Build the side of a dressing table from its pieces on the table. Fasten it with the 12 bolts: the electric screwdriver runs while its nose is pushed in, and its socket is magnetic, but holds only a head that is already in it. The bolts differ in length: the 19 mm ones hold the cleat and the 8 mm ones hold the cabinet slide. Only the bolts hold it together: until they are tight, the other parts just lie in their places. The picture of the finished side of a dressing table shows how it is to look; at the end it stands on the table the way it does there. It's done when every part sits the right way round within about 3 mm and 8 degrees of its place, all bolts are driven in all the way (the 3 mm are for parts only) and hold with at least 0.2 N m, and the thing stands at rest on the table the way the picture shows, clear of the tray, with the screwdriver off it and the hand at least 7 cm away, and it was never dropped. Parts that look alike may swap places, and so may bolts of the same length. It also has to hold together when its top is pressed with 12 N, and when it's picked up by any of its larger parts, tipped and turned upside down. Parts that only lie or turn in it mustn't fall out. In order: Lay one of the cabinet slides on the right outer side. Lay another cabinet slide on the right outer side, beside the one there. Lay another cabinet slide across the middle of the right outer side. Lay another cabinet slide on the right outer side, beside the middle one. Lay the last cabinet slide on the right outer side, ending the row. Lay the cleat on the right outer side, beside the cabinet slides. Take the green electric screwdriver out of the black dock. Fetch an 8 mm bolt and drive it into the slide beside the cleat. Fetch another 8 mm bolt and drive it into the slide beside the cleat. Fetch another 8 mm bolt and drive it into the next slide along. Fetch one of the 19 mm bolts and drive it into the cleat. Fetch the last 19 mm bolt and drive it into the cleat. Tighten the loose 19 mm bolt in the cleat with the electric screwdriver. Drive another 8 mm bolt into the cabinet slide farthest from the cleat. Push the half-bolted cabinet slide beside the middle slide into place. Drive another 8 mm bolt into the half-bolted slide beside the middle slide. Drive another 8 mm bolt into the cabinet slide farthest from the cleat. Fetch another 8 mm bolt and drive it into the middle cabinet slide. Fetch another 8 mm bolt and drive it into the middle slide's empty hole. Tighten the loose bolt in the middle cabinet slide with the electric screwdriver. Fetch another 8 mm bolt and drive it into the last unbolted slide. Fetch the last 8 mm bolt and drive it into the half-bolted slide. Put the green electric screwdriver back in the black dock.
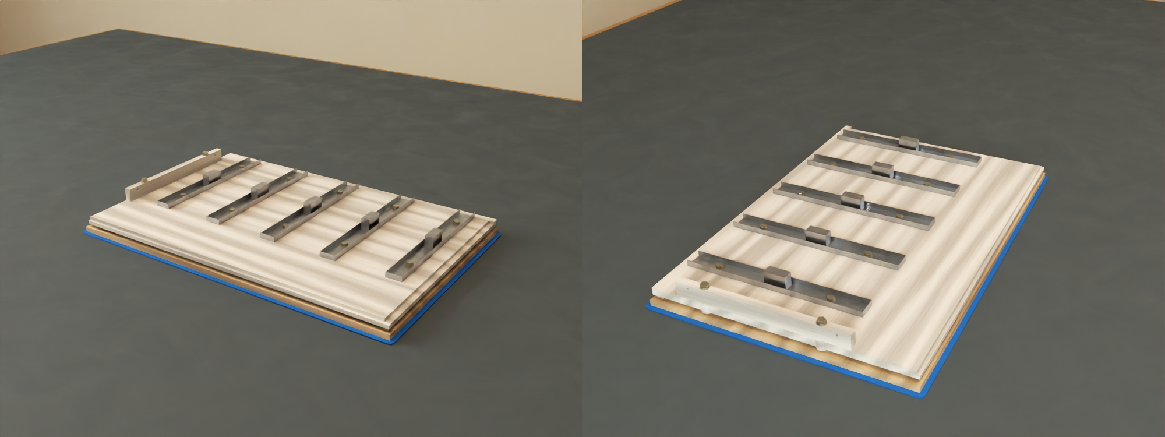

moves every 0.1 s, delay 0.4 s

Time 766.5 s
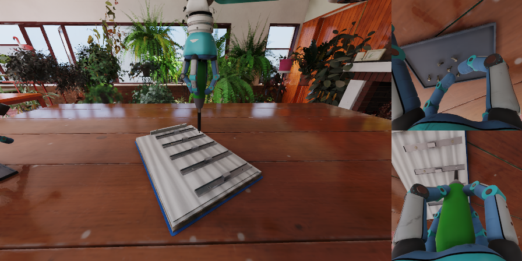C525 R500513343500600501594500466026t500479622i520500622m500519622r479500622e570460327 L376547301500600500598500521011t500512611i596500609m500488611r407500611e371470232 E476525

Ri459496465m502461469r539496469
Ri459496465m502461469r539496469
Ri459496465m502461469r539496469
Ri459496465m502461469r539496469
Ri459496465m502461469r539496469
Ri459496465m502461469r539496469
Ri459496465m502461469r539496469
Ri459496465m502461469r539496469
Ri459496465m502461469r539496469
Ri459496465m502461469r539496469
Ri459496465m502461469r539496469
Ri459496465m502461469r539496469
Ri459496465m502461469r539496469
Ri459496465m502461469r539496469
Ri459496465m502461469r539496469
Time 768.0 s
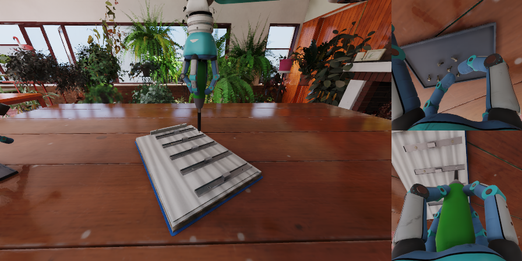C525 R500513343500600501594500466026t500479622i520500622m500519622r479500622e570460327 L376547301500600500598500521011t500512611i596500609m500488611r407500611e371470232 E476525

Ri459496465m502461469r539496469
Ri459496465m502461469r539496469
Ri459496465m502461469r539496469
Ri459496465m502461469r539496469
Ri459496465m502461469r539496469
Ri459496465m502461469r539496469
Ri459496465m502462469r539496469
Ri459496465m502462469r539496469
Ri459496465m502462469r539496469
Ri459496465m502461469r539496468
Ri459496465m502462469r539496468
Ri459496465m502462469r539496469
Ri459496465m502462469r539496468
Ri459496465m502462469r539496468
Ri459496465m502462469r539496468
Ri459496465m502462469r539496468
Ri459496465m502462469r539496468
Ri459496465m502462469r539496468
Ri459496465m502462469r539496468
Ri459496465m502462469r539496468
Ri459496465m502462469r539496468
Ri459496465m502462469r539496468
Ri459496465m502462469r539496468
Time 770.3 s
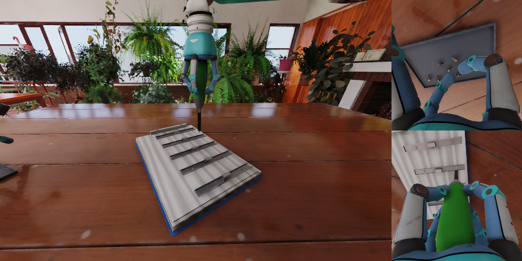C525 R500513343500600501594500466026t500479622i520500622m500519622r479500622e570460327 L376547301500600500598500521011t500512611i596500609m500488611r407500611e371470232 E476525

Ri459496465m502462469r539496468
Ri459496465m502462469r539496468
Ri459496465m502462469r539496468
Ri459496465m502462469r539496468
Ri459496465m502462469r539496468
Ri459496465m502462469r539496468
Ri459496465m502462469r539496468
Ri459496465m502462469r539496468
Ri459496465m502462469r539496468
Ri459496465m502462469r539496468
Ri459496465m502462469r539496468
Ri459496465m502462469r539496468
Ri459496465m502462470r539496469
Ri459496465m502462470r539496469
Ri459496464m502462469r539496468
Ri459496464m502462469r539496468
